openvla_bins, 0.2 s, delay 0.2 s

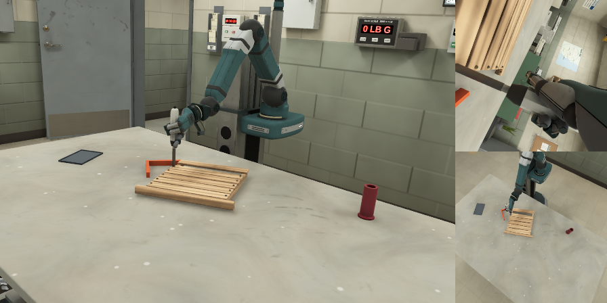R -235 -63 1359, -94 33 -12, 19 20 -96, 0, tips 65 95 79, 21 32 68, 4 34 58. Base. Camera 501, 6 -95 -29

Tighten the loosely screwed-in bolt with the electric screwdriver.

128 128 128 128 128 128 0 128 128 128 128 128 128 128 128 128 128 128 128
